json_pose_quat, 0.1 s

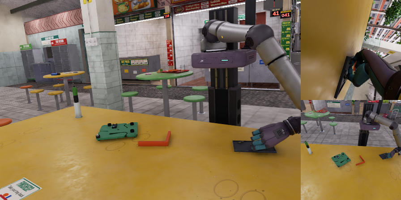R 386 274 7, -30 -79 -54, 94 -33 -4, 1, tips 18 34 106, 19 56 108, 7 44 71, -10 41 63, -22 40 57. Base. Camera 1306 466 421, -79 -58 -22, -57 81 -8
{"arm": {"position": [0.386, 0.274, 0.007], "rotation": [0.261, 0.709, 0.518, -0.400], "gripper": 0.001, "thumb": [0.018, 0.034, 0.106], "index": [0.019, 0.056, 0.108], "middle": [0.007, 0.044, 0.071], "ring": [-0.010, 0.041, 0.063], "little": [-0.022, 0.040, 0.057]}, "base": [0.000, 0.000, 0.000]}

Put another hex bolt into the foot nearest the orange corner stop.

{"arm": {"position": [0.385, 0.272, 0.012], "rotation": [0.261, 0.709, 0.519, -0.401], "gripper": 0.000, "thumb": [0.018, 0.035, 0.105], "index": [0.019, 0.055, 0.107], "middle": [0.006, 0.044, 0.071], "ring": [-0.010, 0.041, 0.062], "little": [-0.021, 0.040, 0.057]}}
